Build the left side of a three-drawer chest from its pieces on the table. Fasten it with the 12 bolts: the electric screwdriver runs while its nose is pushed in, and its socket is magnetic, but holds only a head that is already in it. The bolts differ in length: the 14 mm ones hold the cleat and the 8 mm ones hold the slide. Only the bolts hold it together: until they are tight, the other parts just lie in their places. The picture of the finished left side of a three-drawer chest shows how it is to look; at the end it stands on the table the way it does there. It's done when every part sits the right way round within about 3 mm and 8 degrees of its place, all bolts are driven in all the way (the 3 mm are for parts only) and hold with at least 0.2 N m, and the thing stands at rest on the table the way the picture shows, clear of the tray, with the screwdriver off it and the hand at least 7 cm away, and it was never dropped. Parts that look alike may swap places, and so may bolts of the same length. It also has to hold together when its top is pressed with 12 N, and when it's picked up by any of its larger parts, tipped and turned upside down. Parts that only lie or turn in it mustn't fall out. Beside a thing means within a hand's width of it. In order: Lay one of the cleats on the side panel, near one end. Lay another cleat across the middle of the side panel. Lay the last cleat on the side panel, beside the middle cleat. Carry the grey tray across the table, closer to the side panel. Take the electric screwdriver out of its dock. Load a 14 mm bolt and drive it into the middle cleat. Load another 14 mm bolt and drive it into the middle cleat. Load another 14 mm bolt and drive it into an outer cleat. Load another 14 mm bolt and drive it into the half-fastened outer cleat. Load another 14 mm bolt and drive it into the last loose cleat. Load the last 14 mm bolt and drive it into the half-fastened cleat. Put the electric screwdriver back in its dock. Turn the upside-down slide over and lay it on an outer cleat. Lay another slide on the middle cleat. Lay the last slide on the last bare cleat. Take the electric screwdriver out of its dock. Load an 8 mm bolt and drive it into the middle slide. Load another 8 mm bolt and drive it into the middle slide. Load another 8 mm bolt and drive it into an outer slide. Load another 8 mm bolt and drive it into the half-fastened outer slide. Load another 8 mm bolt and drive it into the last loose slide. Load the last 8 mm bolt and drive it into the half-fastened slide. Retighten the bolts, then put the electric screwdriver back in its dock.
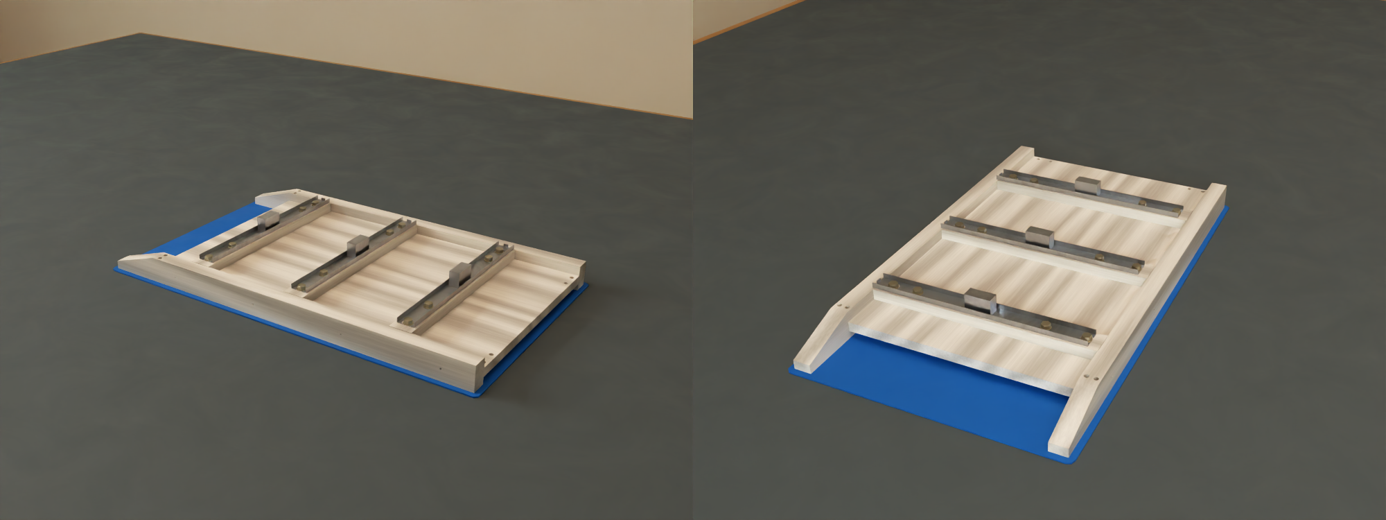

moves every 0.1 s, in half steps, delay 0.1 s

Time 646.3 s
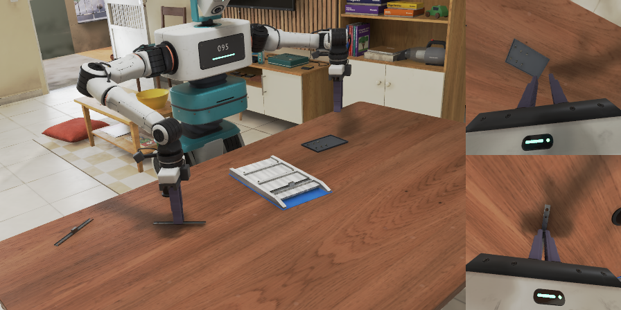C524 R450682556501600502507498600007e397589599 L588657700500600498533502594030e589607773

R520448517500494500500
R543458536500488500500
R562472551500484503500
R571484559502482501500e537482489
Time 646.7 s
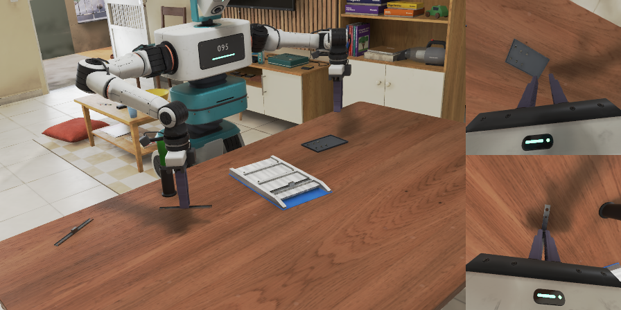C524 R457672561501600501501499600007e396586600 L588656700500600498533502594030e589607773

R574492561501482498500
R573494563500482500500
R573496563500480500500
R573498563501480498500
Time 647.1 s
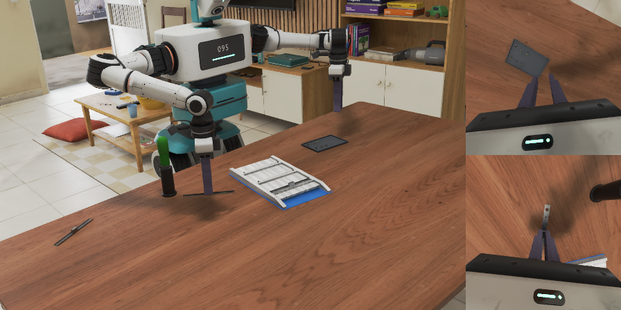C524 R473670574500600501487499599007e405583597 L588656700500600498533502594030e589608772

R573496563501482498500e559486492
R573494563501482498500
R571492561501480498500
R571494561500480500500
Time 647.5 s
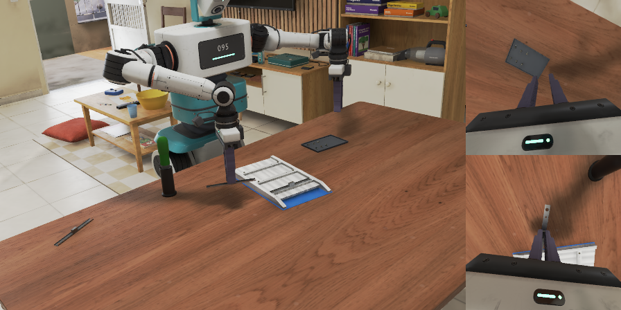C524 R489669588500600501472499596007e418580595 L588656700500600498533502594030e589607772

R574492561500482500500
R574492561501482498500e575490507
R573492563501480498500
R571494561501480498500
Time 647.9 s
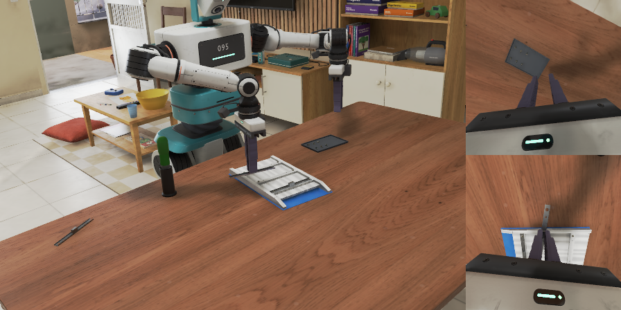C524 R503668599500600501460499592007e434579596 L588656700500600498533502594030e589607772

R565502556501484498500
R555512546500486500500
R540524533498490499500
R522536518500494497500
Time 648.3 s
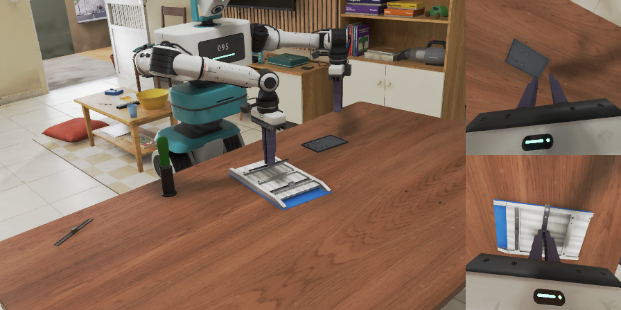C524 R519669612499600502448498585007e449580599 L588657700500600498533502594030e589607772

R509538508
R504530501
R501518498500500500500
R498508499
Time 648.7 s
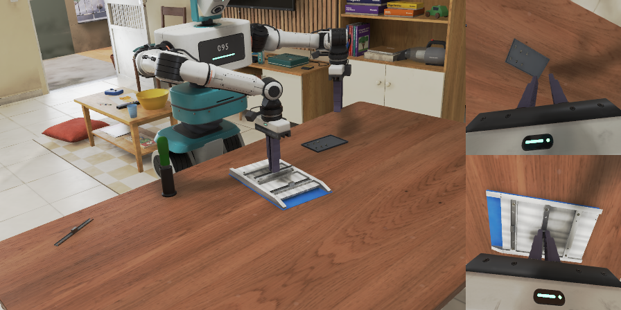C524 R521676614500600502446499584007e453584600 L588656700500600498533502594030e589607773

hold
hold
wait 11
R502502501
R502506501
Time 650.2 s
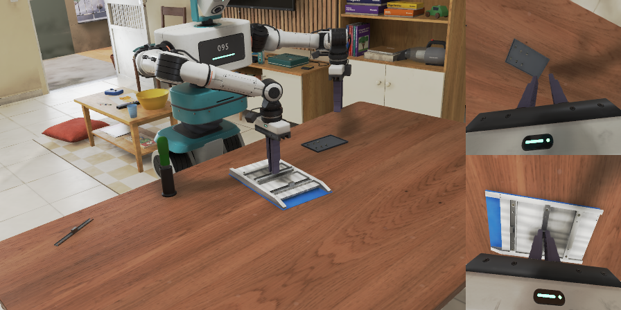C524 R521677614500600502446498584007e453584600 L588656700500600498533502594030e589607773

R502508501
R502508501
R503506500
R503504500
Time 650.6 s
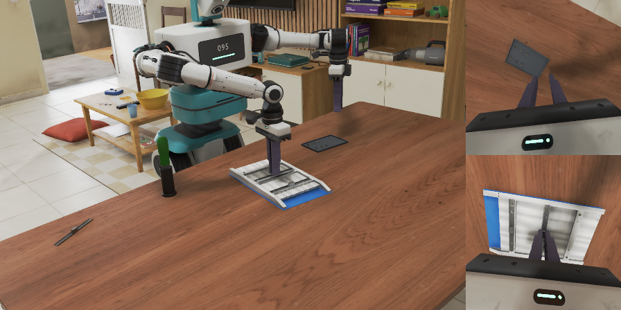C524 R521678614500600502446498584007e454585600 L588656700500600498533502594030e589607773

R500504500
hold
R501502498
R503502497
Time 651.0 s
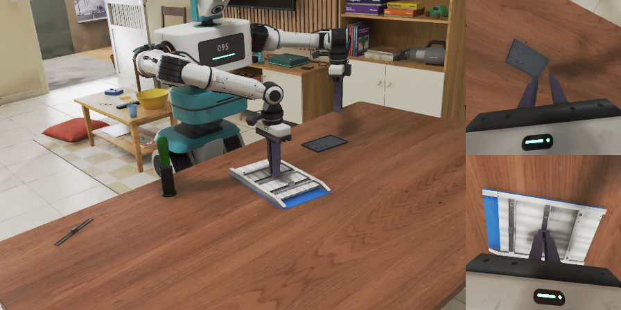C524 R521679614500600502446498584007e454586600 L588656700500600498533502594030e589607773

R504504498
R506504499498500499500
R506504502
R505504504
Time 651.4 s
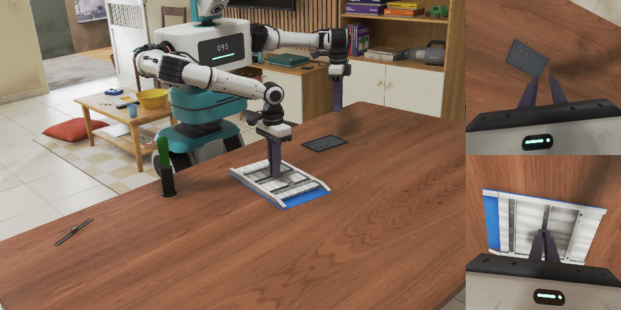C524 R521679614499600501446498584007e454586600 L588656700500600498533502594030e589607773

R501504506
R499504504
R497504503
R497504500
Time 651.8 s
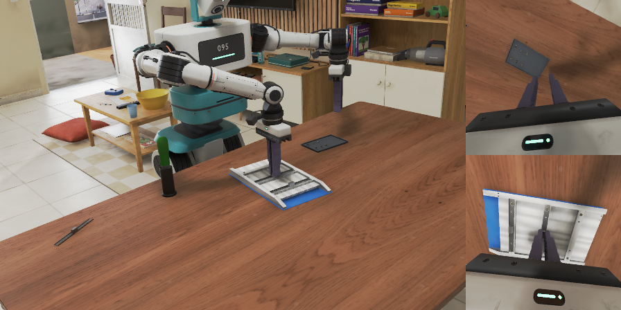C524 R521679614500600500446499584007e454586600 L588657700500600498533502594030e589607773

R498504499
R500504500
R503504500
hold
